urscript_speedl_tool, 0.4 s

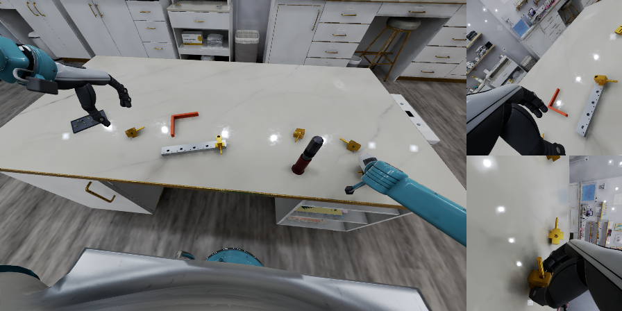R 517 519 276, 67 74 -6, 10 0 99, 24, tips 16 28 125, 21 67 126, 4 67 125. L -304 267 322, -1 100 0, -27 0 -96, 60, tips 15 -9 124, 21 -85 125, 4 -84 125. Base. Camera 539, 0 82 57, 100 0 0

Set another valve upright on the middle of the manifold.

speedl(in_tool([0.000, 0.000, 0.000, 0.00, 0.00, 0.00]), a=5) # right
rq_move(214) # right
set_thumb([-0.002, -0.002, 0.000]) # right
set_index([0.000, -0.018, 0.000]) # right
set_middle([0.000, -0.012, 0.000]) # right
speedl(in_tool([0.000, 0.000, 0.000, 0.00, 0.00, 0.00]), a=5) # left
rq_move(94) # left
set_thumb([0.000, 0.000, 0.000]) # left
set_index([0.000, 0.000, 0.000]) # left
set_middle([0.000, 0.000, 0.000]) # left
set_base([0.000, 0.000, 0.000])
